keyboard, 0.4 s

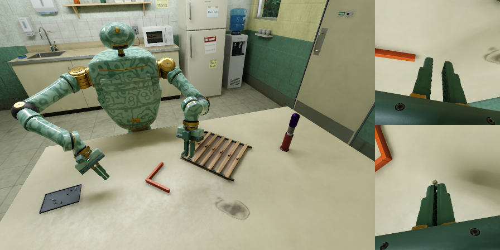R -385 620 539, 54 82 -20, -65 25 -72, 2. L -12 552 595, -9 93 -35, 88 -9 -46, 15. Base. Camera 692, -2 55 83, 100 3 0

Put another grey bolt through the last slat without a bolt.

R> d91 r21 w27 k13 q17 l18 z3 L> a87 r28 w4 i6 e33 l4
